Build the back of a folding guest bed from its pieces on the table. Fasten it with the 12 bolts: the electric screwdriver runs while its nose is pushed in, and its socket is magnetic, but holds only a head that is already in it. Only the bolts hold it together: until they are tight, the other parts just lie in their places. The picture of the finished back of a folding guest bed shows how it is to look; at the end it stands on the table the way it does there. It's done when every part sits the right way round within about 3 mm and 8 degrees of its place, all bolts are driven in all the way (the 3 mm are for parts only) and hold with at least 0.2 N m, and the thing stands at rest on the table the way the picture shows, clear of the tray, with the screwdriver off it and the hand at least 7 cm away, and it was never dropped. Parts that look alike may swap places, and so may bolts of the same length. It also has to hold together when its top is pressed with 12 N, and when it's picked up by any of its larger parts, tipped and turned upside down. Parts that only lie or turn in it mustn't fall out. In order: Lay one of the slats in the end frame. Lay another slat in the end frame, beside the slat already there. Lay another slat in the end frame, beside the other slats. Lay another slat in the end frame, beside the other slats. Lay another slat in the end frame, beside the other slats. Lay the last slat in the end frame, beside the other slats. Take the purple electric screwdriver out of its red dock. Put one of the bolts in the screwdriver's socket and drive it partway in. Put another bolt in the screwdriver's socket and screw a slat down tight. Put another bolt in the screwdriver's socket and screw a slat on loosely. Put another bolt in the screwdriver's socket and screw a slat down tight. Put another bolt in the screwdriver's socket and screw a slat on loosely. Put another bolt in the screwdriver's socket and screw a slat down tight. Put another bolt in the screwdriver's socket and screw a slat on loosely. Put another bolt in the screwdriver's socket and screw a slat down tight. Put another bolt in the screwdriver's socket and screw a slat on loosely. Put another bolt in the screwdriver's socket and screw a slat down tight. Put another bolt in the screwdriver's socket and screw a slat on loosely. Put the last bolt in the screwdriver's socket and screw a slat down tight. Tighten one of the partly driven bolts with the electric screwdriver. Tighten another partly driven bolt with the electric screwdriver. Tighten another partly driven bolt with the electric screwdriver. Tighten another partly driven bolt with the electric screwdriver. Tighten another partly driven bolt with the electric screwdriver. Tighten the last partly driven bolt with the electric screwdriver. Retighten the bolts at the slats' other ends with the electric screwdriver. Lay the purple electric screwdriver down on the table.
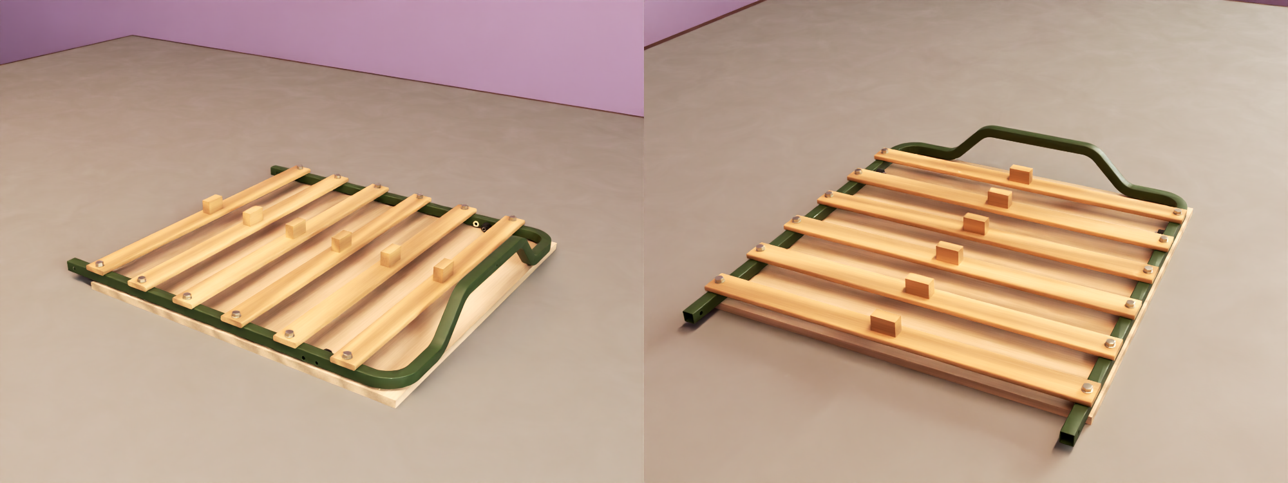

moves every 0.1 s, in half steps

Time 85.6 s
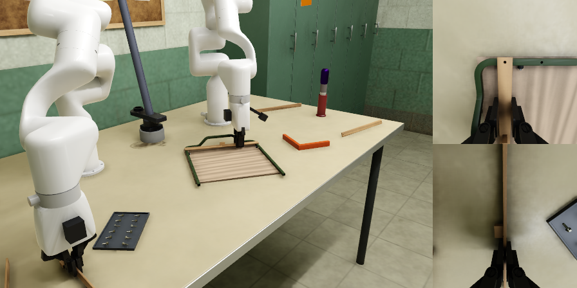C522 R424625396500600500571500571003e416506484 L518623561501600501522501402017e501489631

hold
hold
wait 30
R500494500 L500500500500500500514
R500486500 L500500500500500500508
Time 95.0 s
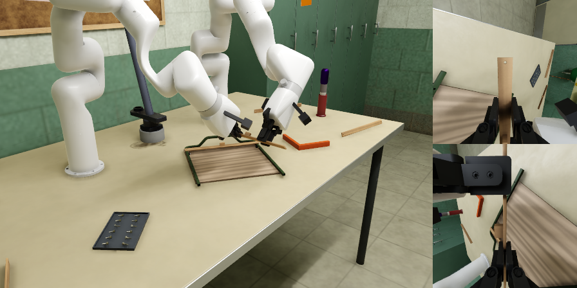C522 R514596514549571551452571448003e407492515 L533597498453570446452429449018e512500605

hold
hold
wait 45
R500500500500500500520
hold
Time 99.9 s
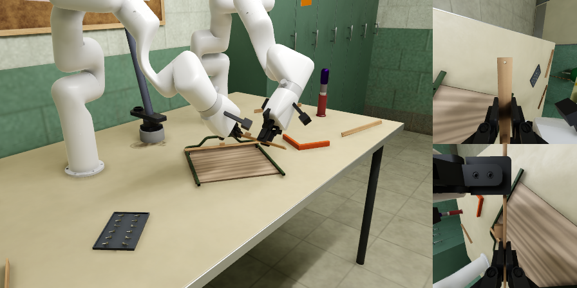C522 R514596514549571551452571448003e407492515 L533597498453570447452429449017e512500605

hold
hold
R500500500
hold
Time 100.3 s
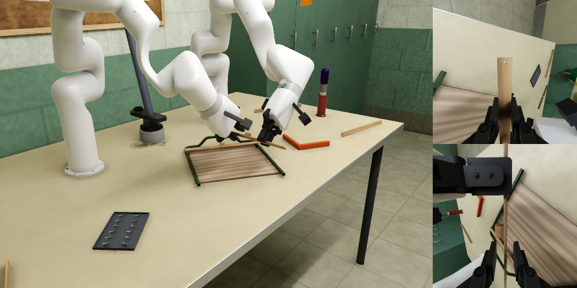C522 R514596514549571551452571448026e407492515 L533597498453570447452429449017e512500605

R499498498
R498494497
R491486489
R482480481
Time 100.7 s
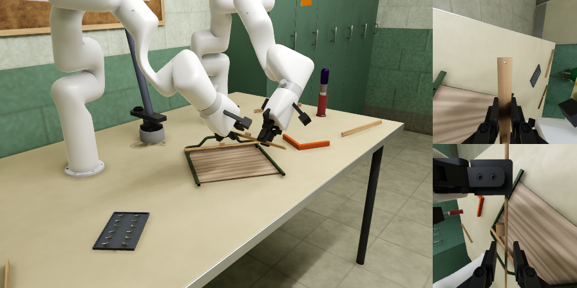C522 R513595514549571551452571448026e406491515 L533597498453570447452429449017e512500605

R473478468498500501500
R457480455496502505500
R448490439496502508508 L498502507504498499500
R440500430495502509500 L493506521512492499500
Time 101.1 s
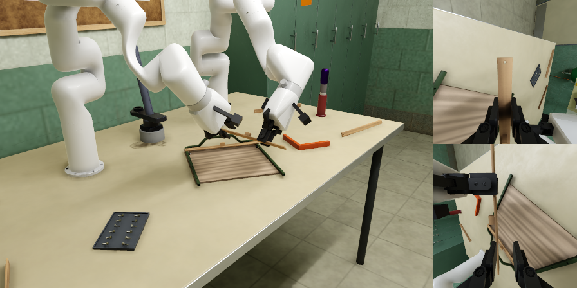C522 R505590504548573549450568447026e399490516 L533597499453571447452429448017e512499606

R434510422494504512500 L489510539522484498500
R432514419493504513500 L483518563534474499500
R431518417493504513500 L478524583545464496500
R432520419493504513500 L474526594552456492500
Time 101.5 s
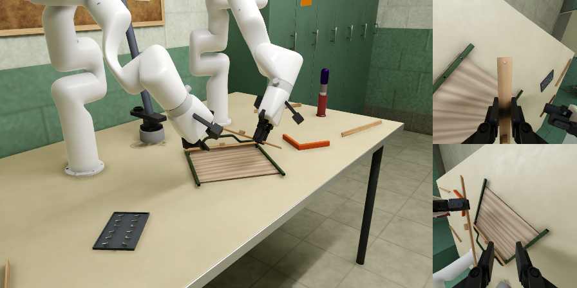C522 R490594488542579544442561446034e395489516 L530601511463582457463445425017e507495613

R433518413490506513500 L473526599553452490500
R432520416491506515500 L476528602550450486500
R429518411491506515500 L474532606548448483500
R428516414491504512500 L473532602544448478500
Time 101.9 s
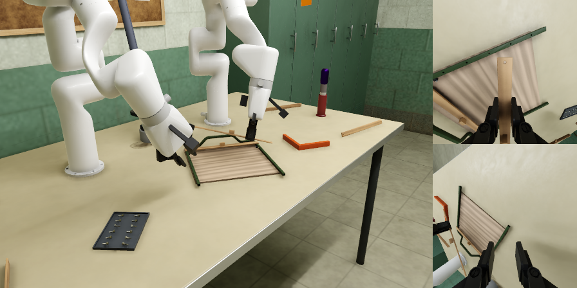C522 R475598470536586537434552445034e394489513 L525606533484597479492478403017e503490626

R431514417491504512500 L476534592537452479500
R429516416490506513500 L479540574529460482500
R429516416490506513500 L485546555520472487500
R431516417491506512500 L489546529509486493500
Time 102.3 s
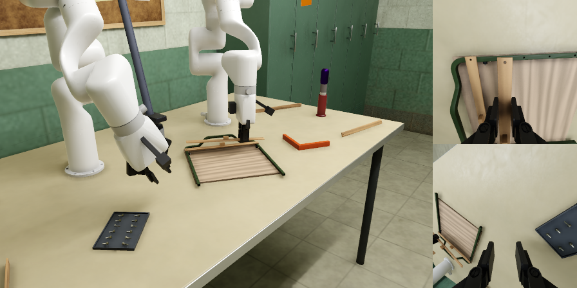C522 R460601452530590530428542445034e394490510 L521614548500600497520497402017e502489630

R429514416491506512500 L495542514505494496500
R431516417490506513500 L500530503
R436512418490504513500 L502516499
R432516419491506512500 L502508499
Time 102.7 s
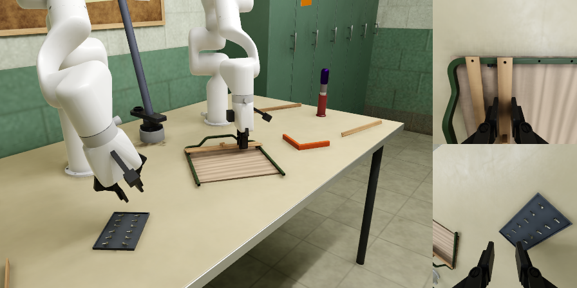C522 R445604435523595523423532445034e397491504 L521621550502600500522499402017e501490625

R429516416491506512500 L500502500
R431516414489506511500
R431514412489506511500
R426514411489506511500
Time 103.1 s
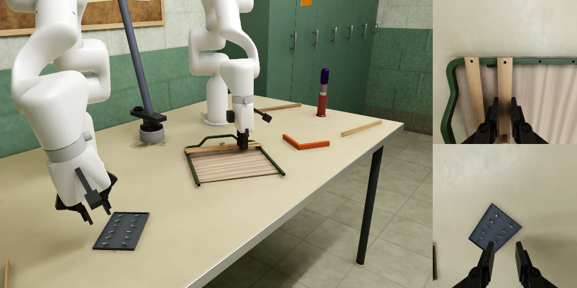C522 R432607419517597517419523447034e400494496 L521621550502600500522499402017e501491624

R428516417489506511500e522522460
R429518418489506511500
R428518417490506510500
R427518415490506510500
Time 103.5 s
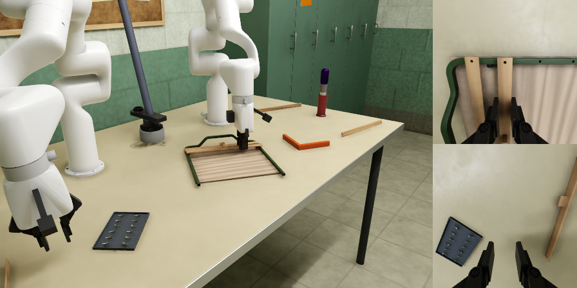C522 R416611401509599509415512449034e404500486 L521621550502600500522499402017e501491625

R429518418490508510500
R438516427489506509500
R450512442491504507500
R467508460492504506500
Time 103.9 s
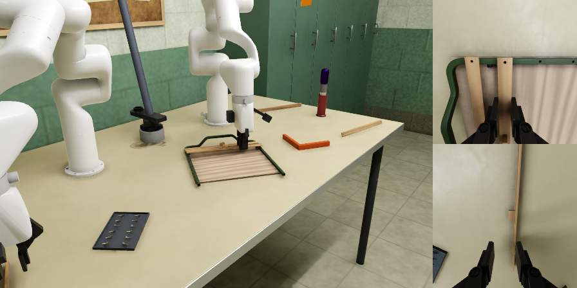C522 R401614385503600502412503453034e405506477 L521621550502600500522499402017e501491625

R483506475
R491502489
hold
hold
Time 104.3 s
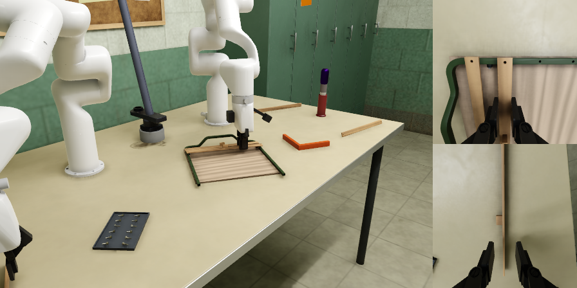C522 R398615381501600500411500454034e405508475 L521621550502600500522499402017e501491624

hold
hold
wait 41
R500502500
R500506500 L500502497501500502500
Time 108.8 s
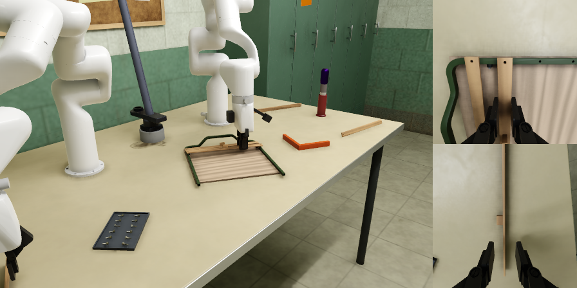C522 R398615381501600499411500454034e405508475 L521621550502600500522499402017e501491624

R501516502 L500506497503500500500
R503528500 L500508497503500500500
R503536500 L500510497503500500500
R502534499 L500506497
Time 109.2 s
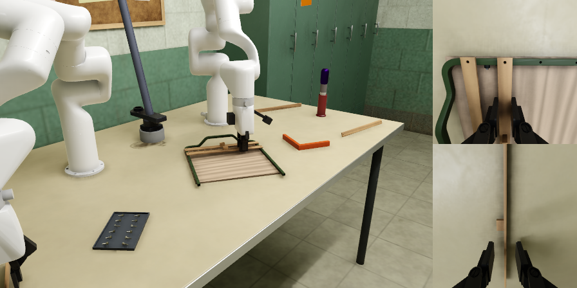C522 R398621381501600500411500454034e406510473 L521623549501600502522501403017e501491622

R500526500 L500504500
R503520500
R503510500
hold
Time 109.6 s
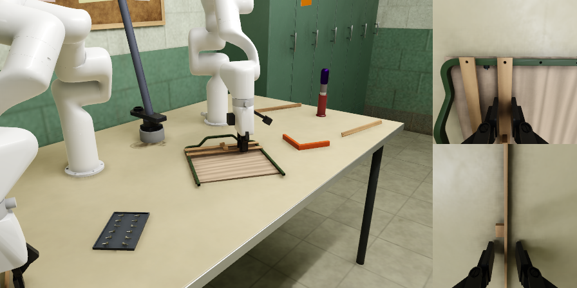C522 R399625381501600500411500454034e406511472 L521623549502600502522501403017e501491621

R500502500
R500500500500500500466
R500500500
hold
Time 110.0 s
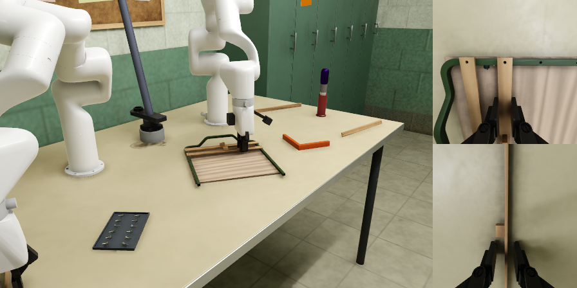C522 R399625381501600500411500454023e406511472 L521623549502600502522501402017e501491621

hold
hold
hold
hold
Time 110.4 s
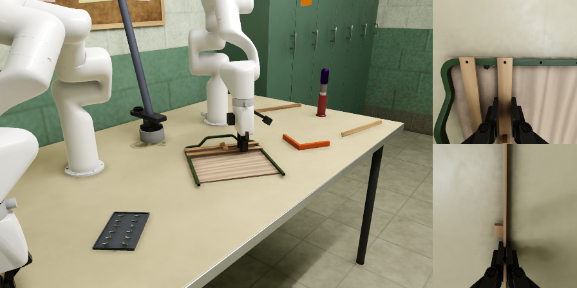C522 R399625381501600500411500454003e406511472 L521623549502600502522501402017e501491621

hold
hold
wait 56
L500500500500500500515
R500492500 L500500500500500500508
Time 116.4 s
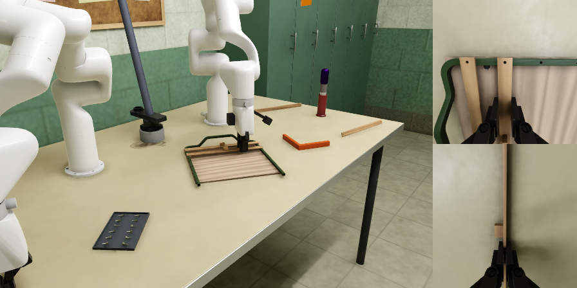C522 R399625381501600500411500454003e406511472 L521623549502600502522501403017e501491621

R500480500
R502464499
R505454504 L500498500
R515448513502498499500 L499490498
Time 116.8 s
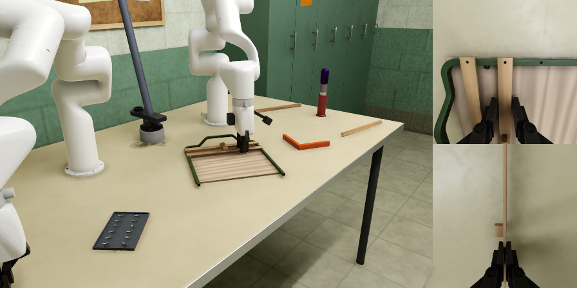C522 R399618381501600499411500454003e405508474 L521623550502600502522501403025e501491621

R526452530505496496500 L500478497
R542466551506496495500 L502464496498502501500
R554478567509496493500 L505454494498506504500
R566488578511494491500 L511448479493514508500
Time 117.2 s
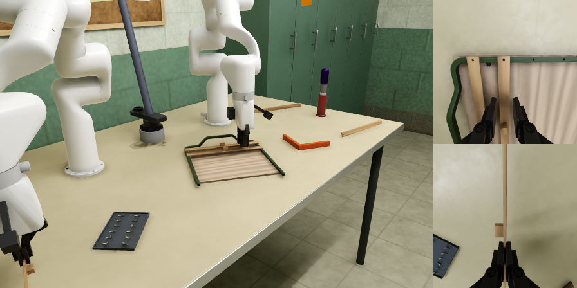C522 R408611391505600503413506451003e404502483 L521617549501600501520501402025e502490627

R566490578510494490500 L517448459484524512518
R571490582510494490500 L527450436473536518500
R571492584511494491500 L531454423466546521500
R569490583510494490500 L535456412458552520500
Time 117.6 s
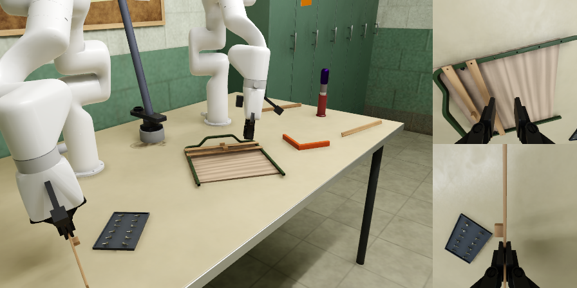C522 R422609408511599511416515448003e402496492 L526606537487598485496485401034e503490628

R569490583510494490500 L536456409453554518500
R567490583510494490500 L537454408448552515500
R571490584511494489500 L539452407446548512500
R568490581510496490500 L533458416449542509500
